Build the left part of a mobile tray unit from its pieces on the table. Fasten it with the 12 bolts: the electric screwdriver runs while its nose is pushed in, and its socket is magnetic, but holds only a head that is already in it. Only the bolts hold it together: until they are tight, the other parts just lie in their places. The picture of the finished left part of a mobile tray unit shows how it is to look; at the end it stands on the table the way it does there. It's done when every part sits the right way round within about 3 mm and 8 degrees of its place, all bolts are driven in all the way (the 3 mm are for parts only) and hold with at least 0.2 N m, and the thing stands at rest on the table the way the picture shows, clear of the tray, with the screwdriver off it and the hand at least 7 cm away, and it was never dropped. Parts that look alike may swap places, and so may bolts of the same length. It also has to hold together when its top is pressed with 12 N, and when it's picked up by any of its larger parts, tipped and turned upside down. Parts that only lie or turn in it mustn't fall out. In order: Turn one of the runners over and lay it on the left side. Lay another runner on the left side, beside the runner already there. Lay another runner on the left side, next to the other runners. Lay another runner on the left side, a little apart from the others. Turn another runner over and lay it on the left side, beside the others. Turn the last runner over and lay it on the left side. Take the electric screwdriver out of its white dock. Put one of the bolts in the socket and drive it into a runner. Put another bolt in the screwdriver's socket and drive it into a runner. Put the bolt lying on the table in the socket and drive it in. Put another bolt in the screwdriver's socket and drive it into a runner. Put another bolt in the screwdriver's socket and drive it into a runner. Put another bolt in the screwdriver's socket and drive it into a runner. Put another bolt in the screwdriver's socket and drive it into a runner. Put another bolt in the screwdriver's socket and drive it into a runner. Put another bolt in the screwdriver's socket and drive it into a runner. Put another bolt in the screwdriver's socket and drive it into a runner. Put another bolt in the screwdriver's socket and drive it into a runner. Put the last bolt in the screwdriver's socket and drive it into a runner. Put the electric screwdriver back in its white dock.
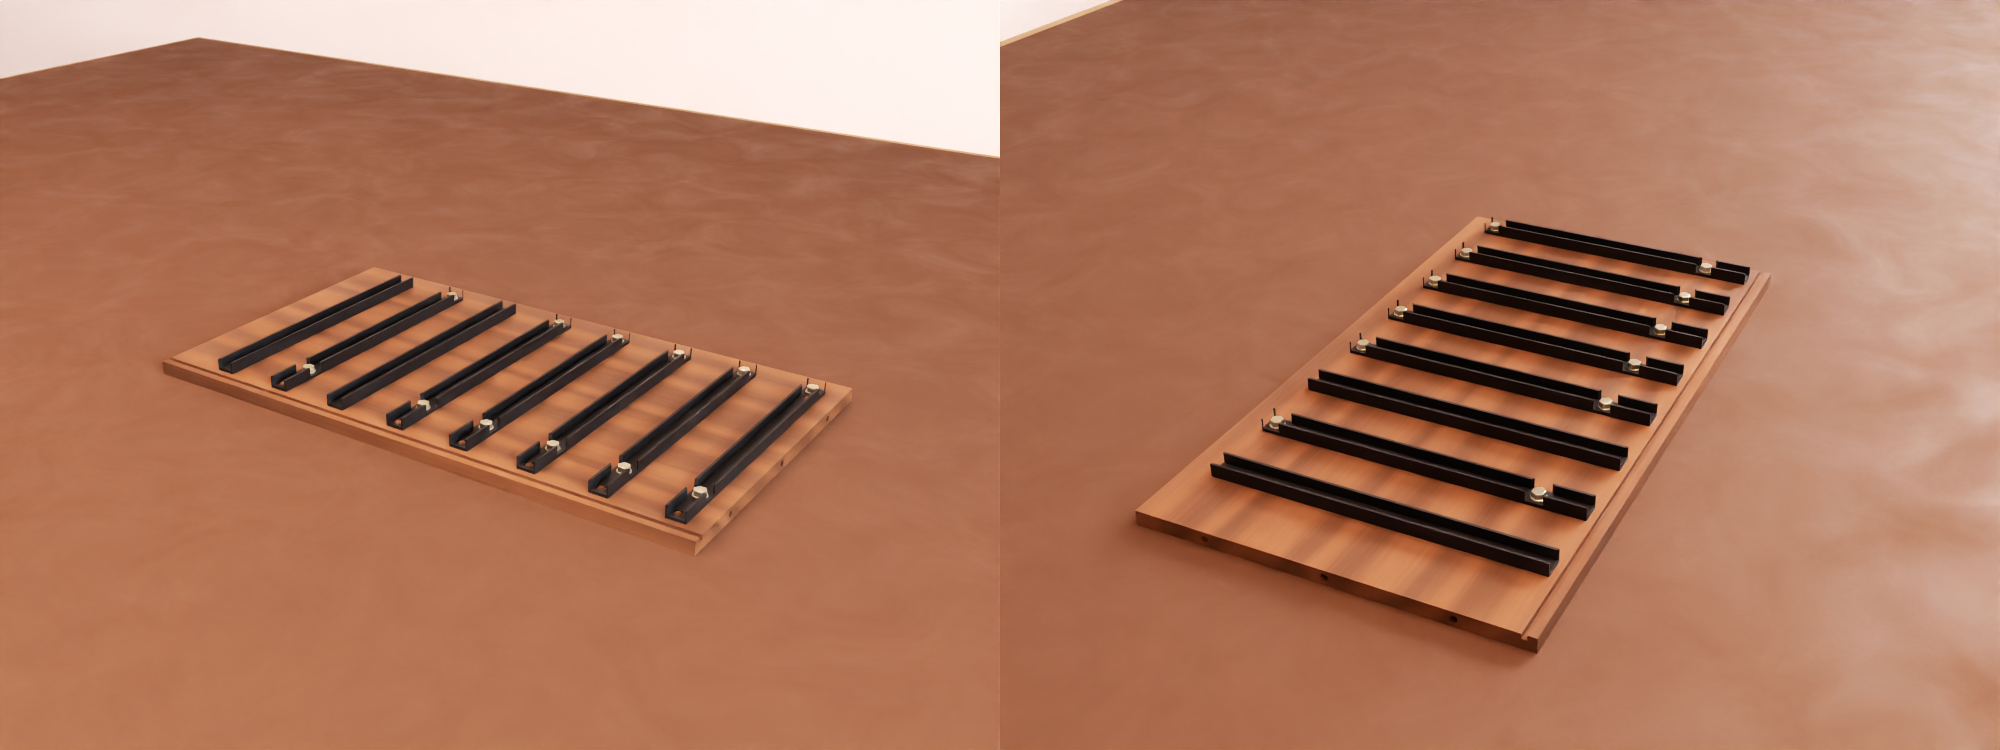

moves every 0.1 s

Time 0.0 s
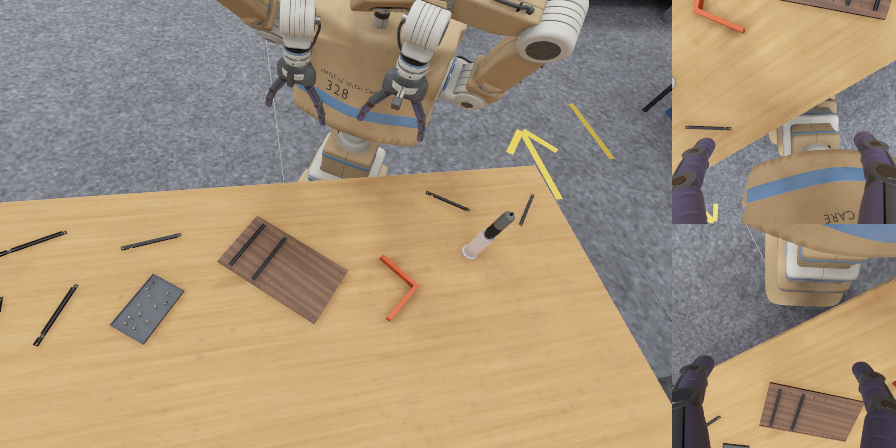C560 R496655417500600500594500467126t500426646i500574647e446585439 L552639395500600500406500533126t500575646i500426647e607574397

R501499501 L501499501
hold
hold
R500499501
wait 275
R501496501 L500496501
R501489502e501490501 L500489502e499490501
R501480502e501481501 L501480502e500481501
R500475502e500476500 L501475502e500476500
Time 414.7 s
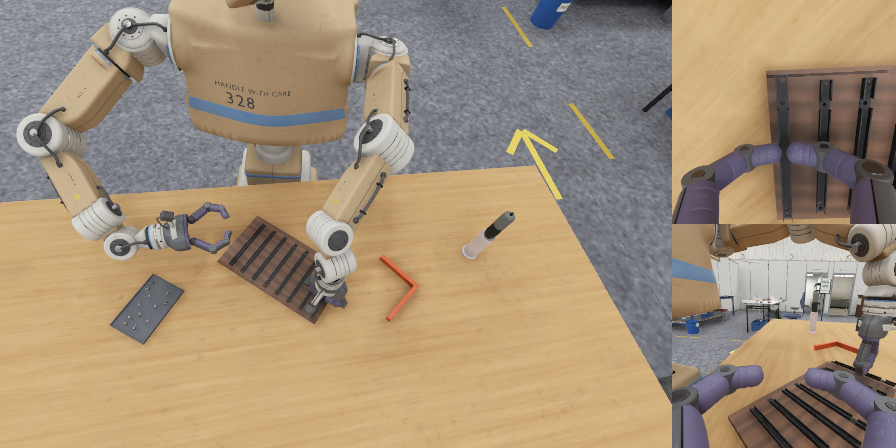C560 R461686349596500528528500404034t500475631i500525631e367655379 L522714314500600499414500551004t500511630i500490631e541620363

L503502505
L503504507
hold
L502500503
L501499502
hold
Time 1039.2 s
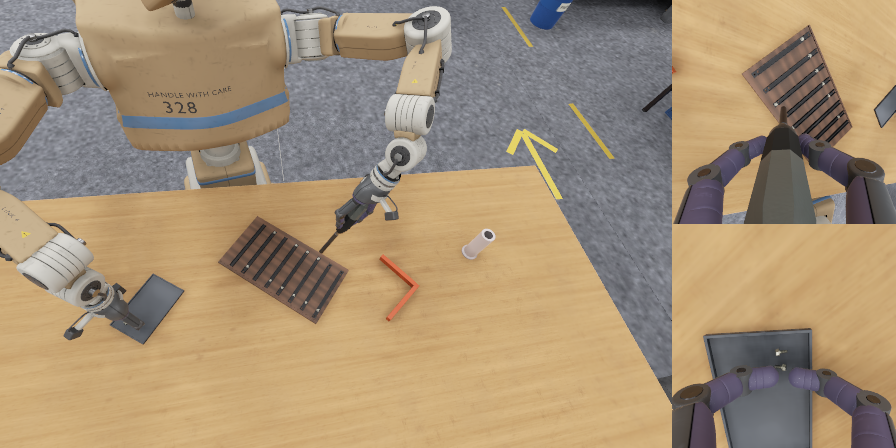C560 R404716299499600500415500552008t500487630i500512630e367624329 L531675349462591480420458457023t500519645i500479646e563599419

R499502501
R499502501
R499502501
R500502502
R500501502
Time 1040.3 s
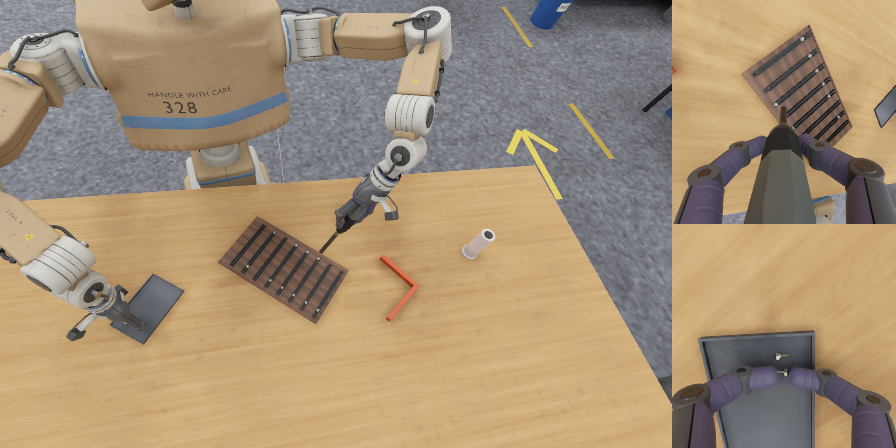C560 R405718298499600499415500552008t500487630i500512630e367625329 L531675349462591480420457457023t500519645i500479646e563599419

R502499499
R503499499
R503499499
R503500499
R503500499
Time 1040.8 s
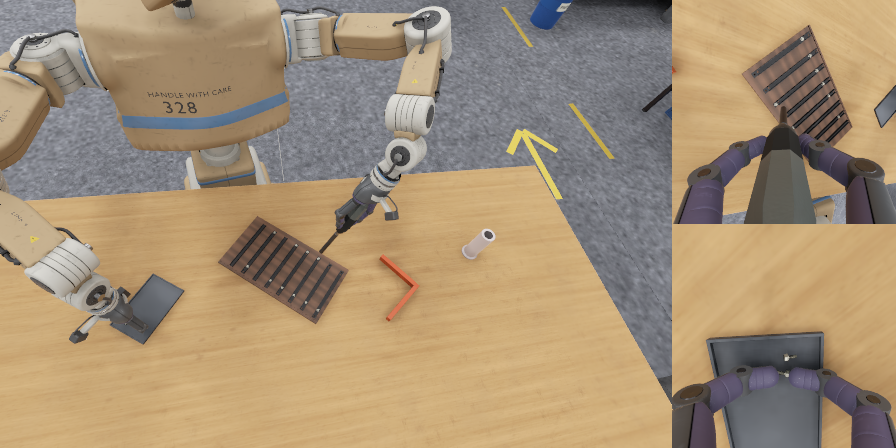C560 R406718297499600500415500552008t500487630i500512630e370625329 L531675349462591480420458457023t500519645i500479646e563599419

R503499498
R504497498
R503494498
R502491499
R500488500
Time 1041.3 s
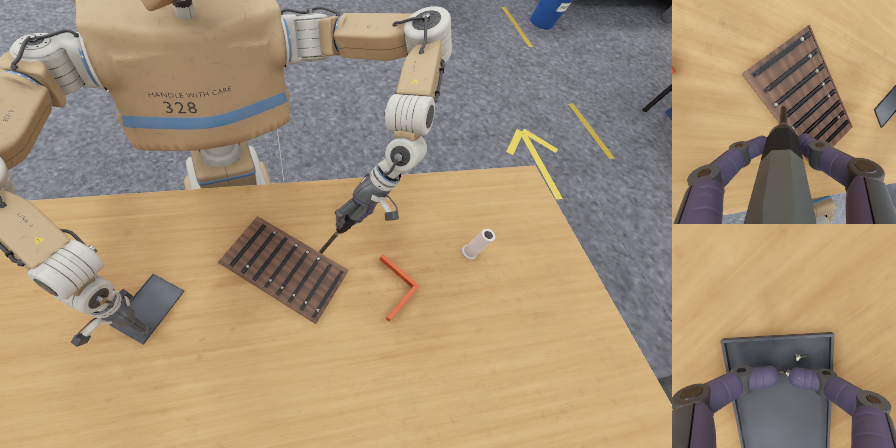C560 R408717296499600499415500552008t500487630i500512630e372625329 L531675349462591480420458457023t500519645i500479646e563599419

R499488501
R499492501
R499496501
hold
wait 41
R499499502500501500500t500501500i500499500
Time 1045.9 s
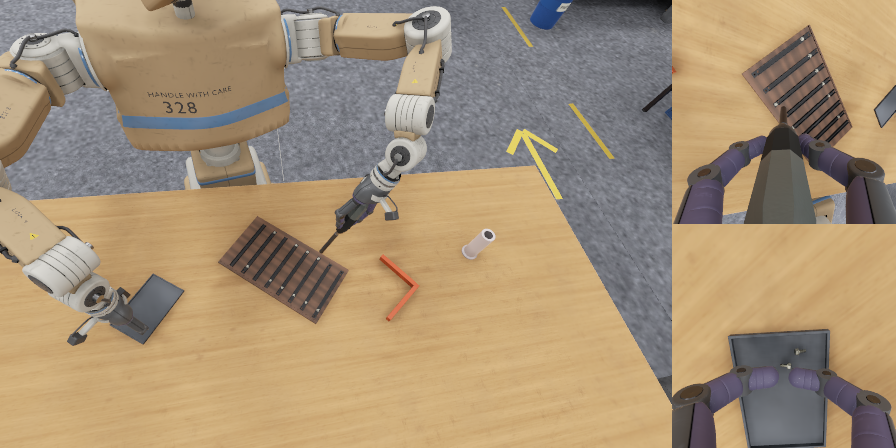C560 R408714296499600499415500552008t500487630i500512630e372623329 L531675349462591480420457457023t500519645i500479646e563599419

R499499502500507500500
R500499502500516501500
R500498501500525502500
R501498502500531502500e514499500
R500499502500536503500
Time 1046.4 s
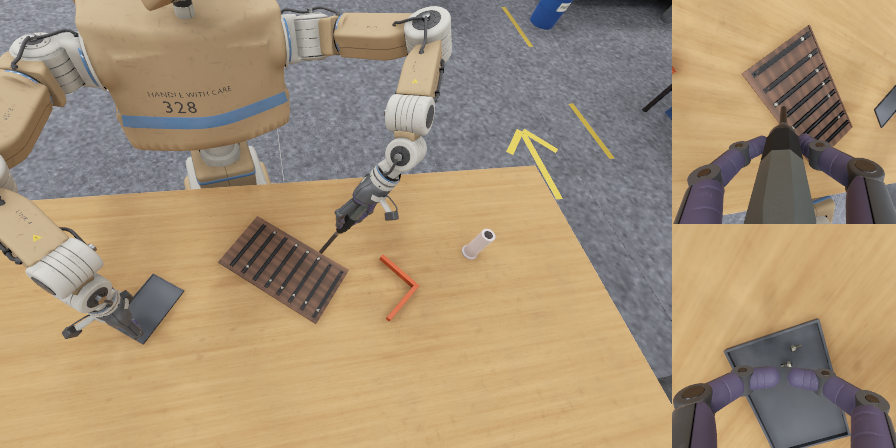C560 R408714296497600500436498577006t500488630i500511630e374623329 L531675349462591480420458457023t500519645i500479646e563598419

R500499502500538503500e516499500
R500500502500540504500
R500497501499539504500e516499500
R500497502499539504500
R499498502498538504500e516500501
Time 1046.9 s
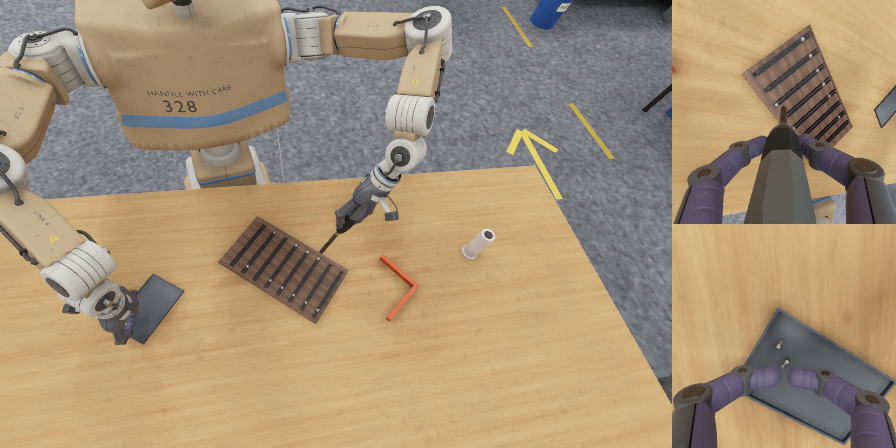C560 R409714296492600503501497600006t500488630i500511630e380623330 L531675349462591480420458457023t500519645i500479646e563598419

R500498502498535504500
R500500502499530503500e515501501
R499504503500520502500
R499504502500511502500
L499495501500500500500
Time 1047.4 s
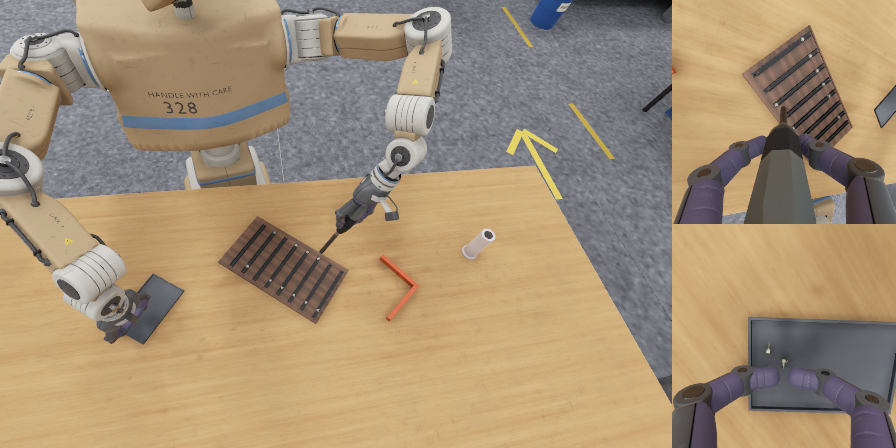C560 R409715296488599506545500589006t500488630i500511630e385624330 L531675349462590480420457457023t500519645i500479646e563599419

R498501502
hold
hold
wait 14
R499499502
R499501502
